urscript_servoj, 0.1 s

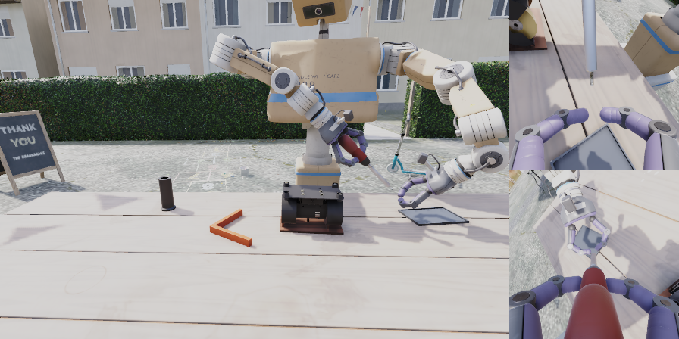R joints 95 9 -116 91 -18 6 -136, 392 95 174, 2 72 -69, 68 -52 -51, 23, tips 0 -20 130, 0 19 130. L joints 76 17 -125 34 -59 71 104, 389 208 54, -39 -65 -66, -92 27 27, 12, tips 0 15 130, 0 -14 130. Torso joints 511. Base. Camera 1170 -86 366, -95 -15 -28, -16 99 -2
servoj([1.6589, 0.1524, -2.0253, 1.5962, -0.3194, 0.1095, -2.3747]) # right
rq_move(209) # right
set_thumb([0.000, -0.020, 0.130]) # right
set_index([0.000, 0.019, 0.130]) # right
servoj([1.3268, 0.3043, -2.1833, 0.5894, -1.0286, 1.2345, 1.8228]) # left
rq_move(230) # left
set_thumb([0.000, 0.015, 0.130]) # left
set_index([0.000, -0.014, 0.130]) # left
set_torso([0.511])
set_base([0.000, 0.000, 0.0000])

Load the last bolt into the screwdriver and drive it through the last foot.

servoj([1.6607, 0.1515, -2.0249, 1.5964, -0.3212, 0.1097, -2.3728]) # right
rq_move(238) # right
set_thumb([0.000, -0.007, 0.123]) # right
set_index([0.000, -0.003, 0.117]) # right
servoj([1.3263, 0.3045, -2.1844, 0.5887, -1.0271, 1.2362, 1.8228]) # left
set_base([0.002, -0.010, 0.0633])
